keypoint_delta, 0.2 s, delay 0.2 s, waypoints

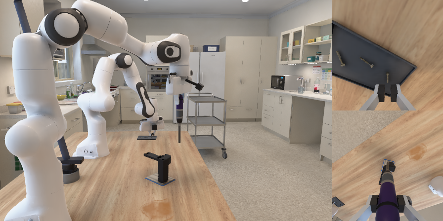R 60 132 1054, 1 100 -1, -46 0 -89, 30. L -109 488 1814, 0 100 0, 88 0 48, 9. Camera 524, 0 16 99, 100 0 0

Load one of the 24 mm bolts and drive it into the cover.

R500500500485499474513499526 L499515499504500503496500498
